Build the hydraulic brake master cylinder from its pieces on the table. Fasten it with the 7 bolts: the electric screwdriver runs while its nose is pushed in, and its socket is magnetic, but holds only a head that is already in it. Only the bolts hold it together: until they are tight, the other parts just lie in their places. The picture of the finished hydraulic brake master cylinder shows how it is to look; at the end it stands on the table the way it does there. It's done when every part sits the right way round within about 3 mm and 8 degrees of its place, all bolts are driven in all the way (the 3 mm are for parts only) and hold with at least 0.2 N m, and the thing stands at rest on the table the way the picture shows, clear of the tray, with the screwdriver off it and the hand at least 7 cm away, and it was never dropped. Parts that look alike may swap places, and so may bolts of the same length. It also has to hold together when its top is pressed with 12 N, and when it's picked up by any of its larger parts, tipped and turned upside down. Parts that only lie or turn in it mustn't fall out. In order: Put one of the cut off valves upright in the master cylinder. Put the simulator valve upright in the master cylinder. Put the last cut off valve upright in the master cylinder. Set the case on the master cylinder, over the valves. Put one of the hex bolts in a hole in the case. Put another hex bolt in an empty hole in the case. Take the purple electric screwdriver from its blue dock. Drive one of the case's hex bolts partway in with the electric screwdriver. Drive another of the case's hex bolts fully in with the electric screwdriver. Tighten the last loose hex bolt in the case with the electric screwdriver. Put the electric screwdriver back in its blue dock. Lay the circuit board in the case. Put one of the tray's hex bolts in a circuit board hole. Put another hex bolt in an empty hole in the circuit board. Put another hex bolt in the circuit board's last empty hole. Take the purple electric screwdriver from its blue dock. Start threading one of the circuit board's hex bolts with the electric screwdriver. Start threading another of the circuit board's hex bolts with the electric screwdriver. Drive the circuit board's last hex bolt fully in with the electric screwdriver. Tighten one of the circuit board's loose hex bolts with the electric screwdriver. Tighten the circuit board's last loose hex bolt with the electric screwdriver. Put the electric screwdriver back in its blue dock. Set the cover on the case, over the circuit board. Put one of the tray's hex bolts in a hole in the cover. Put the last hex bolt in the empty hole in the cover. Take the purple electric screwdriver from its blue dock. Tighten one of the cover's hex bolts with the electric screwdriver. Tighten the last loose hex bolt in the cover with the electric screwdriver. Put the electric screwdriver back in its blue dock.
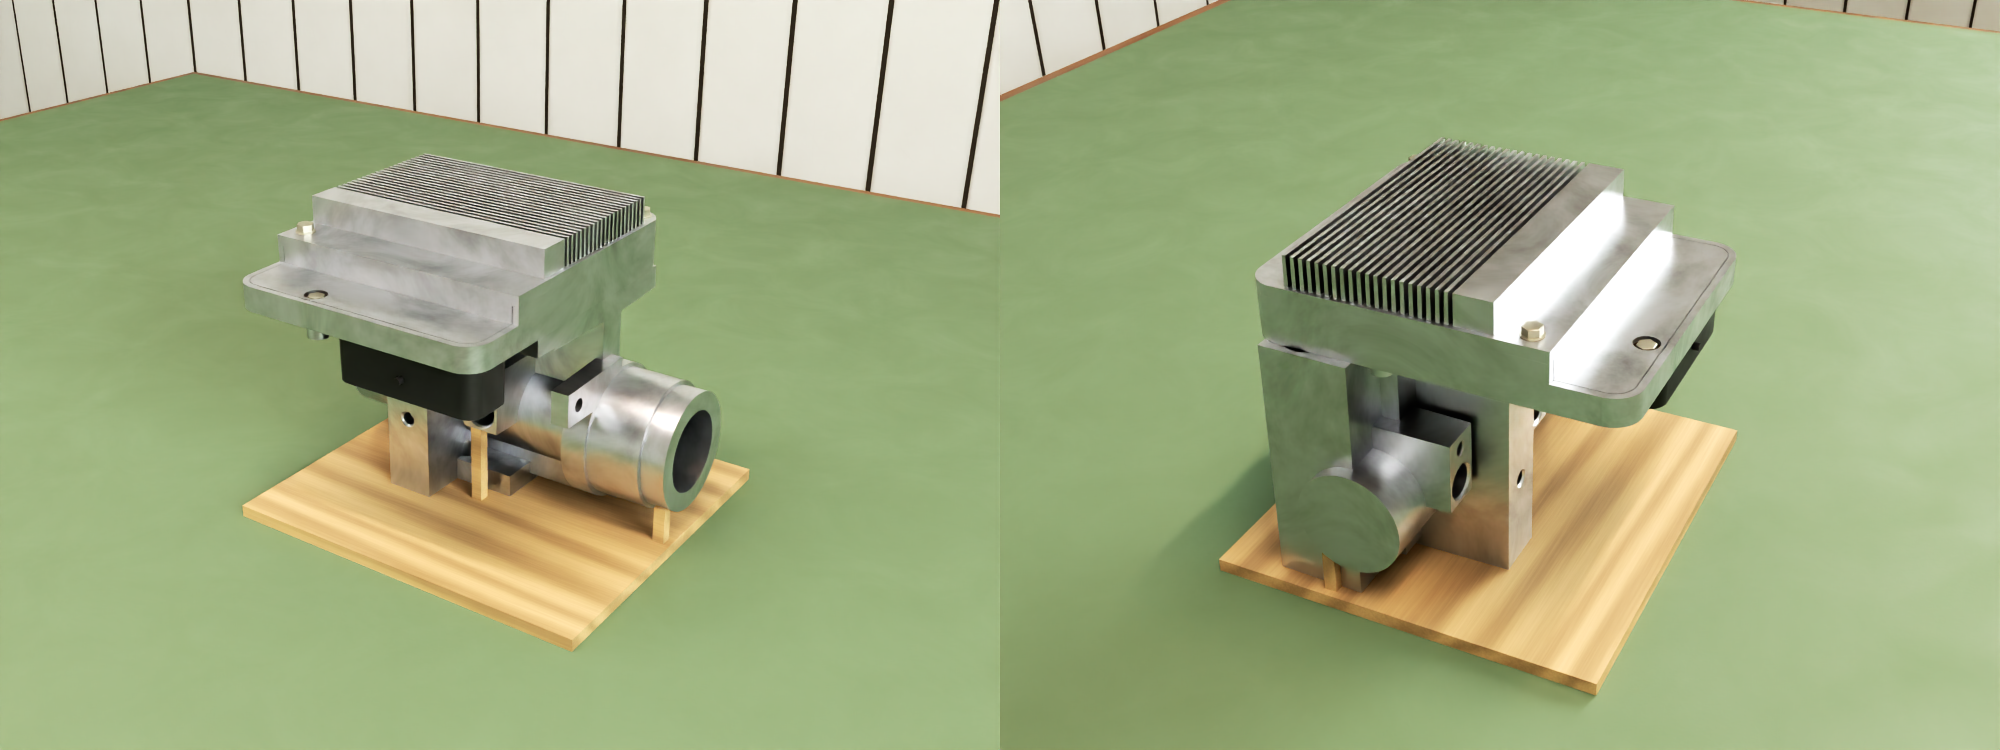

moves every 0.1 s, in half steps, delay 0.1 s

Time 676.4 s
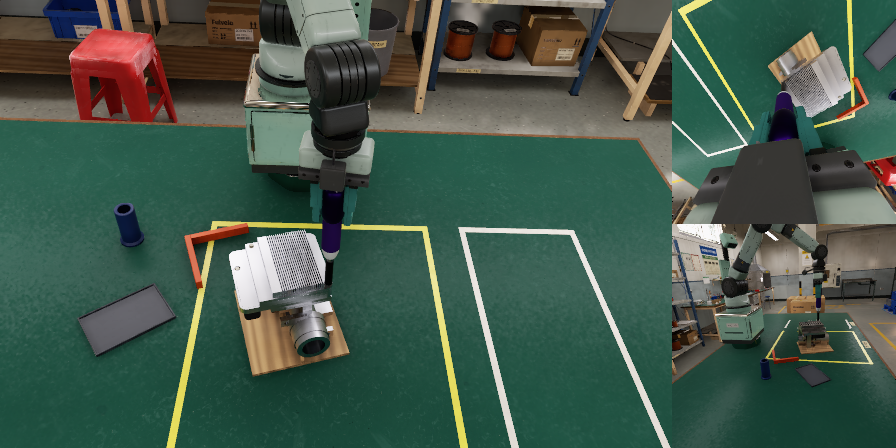C544 R507645402500600500401500513035e481549470

R499508502
hold
R499508502
R497508501
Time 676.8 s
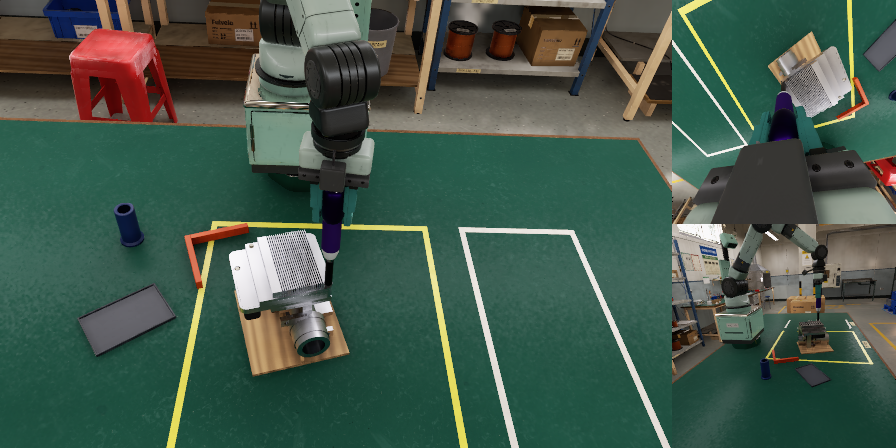C544 R507645402500600500401500513035e481549470

hold
R499508502
hold
hold
